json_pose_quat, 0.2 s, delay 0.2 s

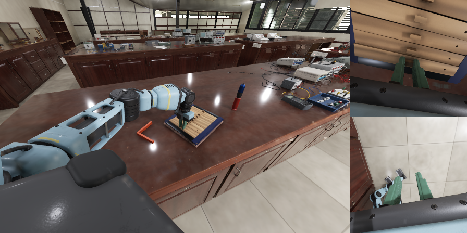R 299 -440 161, 0 0 -100, -34 -94 0, 31. L 634 346 44, -8 4 -100, -12 -99 -3, 17. Base. Head 38 39. Camera 188 53 545, 62 48 -62, 62 -79 0
{"right": {"position": [0.299, -0.440, 0.161], "rotation": [0.001, 0.985, -0.175, -0.001], "gripper": 0.031}, "left": {"position": [0.634, 0.346, 0.044], "rotation": [0.015, -0.997, 0.060, 0.040], "gripper": 0.017}, "base": [0.000, 0.000, 0.000], "head": [0.663, 0.673]}

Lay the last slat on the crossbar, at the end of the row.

{"right": {"position": [0.300, -0.440, 0.161]}, "left": {"position": [0.633, 0.346, 0.040], "rotation": [0.005, -0.998, 0.063, 0.006], "gripper": 0.000}, "head": [0.661, 0.673]}
